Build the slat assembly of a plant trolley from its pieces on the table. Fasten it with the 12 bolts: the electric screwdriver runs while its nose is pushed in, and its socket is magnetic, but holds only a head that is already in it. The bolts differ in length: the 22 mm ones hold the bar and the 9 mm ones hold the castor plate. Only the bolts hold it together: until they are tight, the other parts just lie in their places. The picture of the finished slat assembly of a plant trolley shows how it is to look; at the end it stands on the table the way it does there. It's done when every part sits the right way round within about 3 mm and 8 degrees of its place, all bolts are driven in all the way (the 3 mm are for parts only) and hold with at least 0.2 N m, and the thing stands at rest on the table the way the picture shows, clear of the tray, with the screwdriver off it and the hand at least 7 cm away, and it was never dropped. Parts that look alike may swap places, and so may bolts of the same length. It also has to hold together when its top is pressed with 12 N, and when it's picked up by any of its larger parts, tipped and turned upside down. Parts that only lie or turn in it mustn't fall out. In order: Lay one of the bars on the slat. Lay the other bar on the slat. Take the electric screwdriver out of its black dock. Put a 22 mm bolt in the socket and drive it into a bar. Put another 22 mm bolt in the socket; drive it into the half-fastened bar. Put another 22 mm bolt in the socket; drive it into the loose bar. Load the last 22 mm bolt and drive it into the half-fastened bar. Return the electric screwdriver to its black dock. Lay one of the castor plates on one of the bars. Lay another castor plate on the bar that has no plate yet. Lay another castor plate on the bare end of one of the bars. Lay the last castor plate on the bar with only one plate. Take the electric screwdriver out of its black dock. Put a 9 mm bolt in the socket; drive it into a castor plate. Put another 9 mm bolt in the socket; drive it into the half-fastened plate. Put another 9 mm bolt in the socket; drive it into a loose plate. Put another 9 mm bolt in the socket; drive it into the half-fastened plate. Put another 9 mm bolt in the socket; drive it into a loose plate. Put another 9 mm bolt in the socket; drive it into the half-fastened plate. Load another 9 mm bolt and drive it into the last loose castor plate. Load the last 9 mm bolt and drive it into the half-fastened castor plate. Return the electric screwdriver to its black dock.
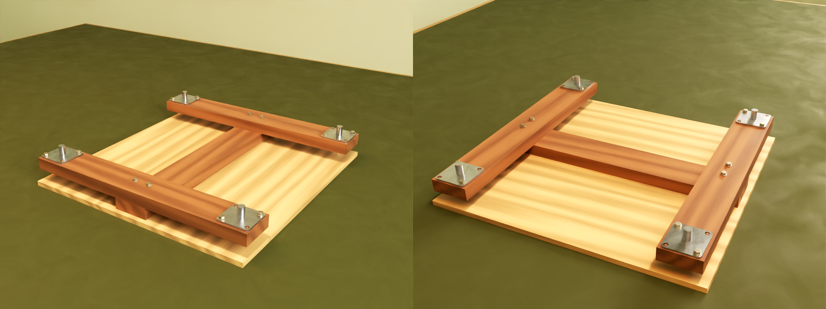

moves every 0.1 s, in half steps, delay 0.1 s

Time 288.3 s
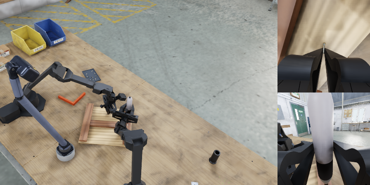C543 R515789526526499597596506474032 L482834542501600499453502588002

R503450497513502502500
R503442497516502502500
R503434500517502503500
R503422500
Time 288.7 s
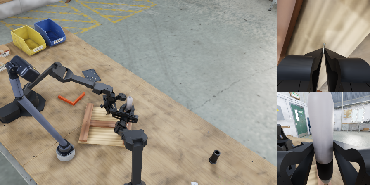C543 R515788526527499596596507473032 L482834542500600499453501588002

R504408499520500503500
R503392500
R499380499
R494376503514500500500
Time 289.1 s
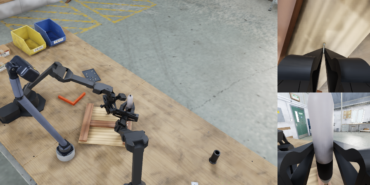C543 R515781525527496596596508474032 L482834542500600499453501588002

R486362508516502499500 L497508497500500500500
R473348518517504497500 L500496497
R456346529521506496500 L506472497500500494500
R440346536524510496500 L511448497499500490500
